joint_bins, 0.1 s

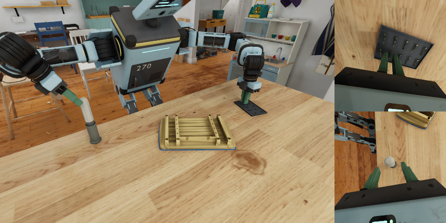R joints 146 89 -94 99 124 -105 -79, 389 -462 211, -7 49 -87, 99 14 0, 58. L joints 120 51 -93 92 -92 84 -59, 563 312 31, 0 0 -100, 98 -19 0, 13. Torso joints 311. Base. Camera 1020 -490 506, -70 46 -55, 56 83 -1

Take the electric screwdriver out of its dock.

127 129 127 129 128 130 128 136 128 127 128 127 127 128 131 29 128 128 128 128
